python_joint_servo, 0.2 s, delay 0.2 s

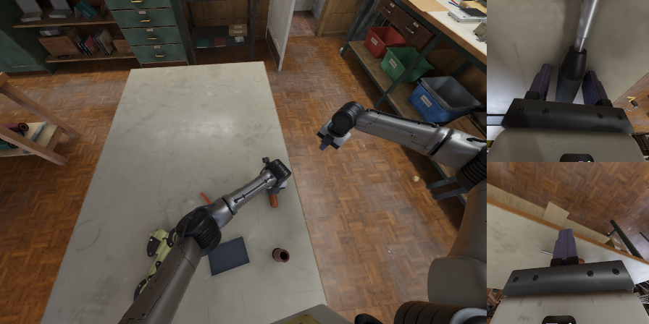R joints 81 67 -100 94 85 -72 -88, 500 -450 160, 0 0 -100, -89 -45 -1, 0. L joints 47 -18 -77 56 42 -86 60, 427 -206 15, 0 1 -100, -18 -98 -1, 55. Torso joints 367. Base. Head -16 62. Camera 222 -18 737, 45 -13 -88, -27 -96 0
right.servo_j([1.418, 1.176, -1.741, 1.645, 1.484, -1.261, -1.544])
right.gripper.move(0.000)
left.servo_j([0.821, -0.310, -1.349, 0.973, 0.736, -1.507, 1.048])
left.gripper.move(0.055)
torso.move(0.367)
base.move(0.000, 0.000, 0.000)
head.move(-0.275, 1.082)

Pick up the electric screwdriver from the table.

right.servo_j([1.418, 1.175, -1.741, 1.644, 1.485, -1.263, -1.544])
left.servo_j([0.820, -0.310, -1.348, 0.974, 0.736, -1.506, 1.048])
left.gripper.move(0.014)
